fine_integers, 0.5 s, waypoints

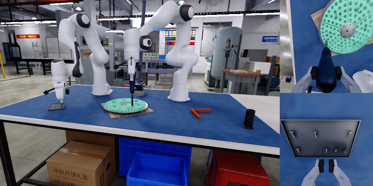R 461 -460 42, 0 0 -100, -84 -55 0, 10. L 483 66 232, 0 1 -100, -97 -25 0, 36. Camera 1406 326 380, -95 -21 -24, -22 97 1
46067,-46004,4214,27619,-14971,-59,965,48310,6614,23159,-24788,19196,76,3599

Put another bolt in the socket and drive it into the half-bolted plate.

46076,-46101,2724,27264,-15611,-73,965,48306,6692,22492,-24782,19179,65,2662
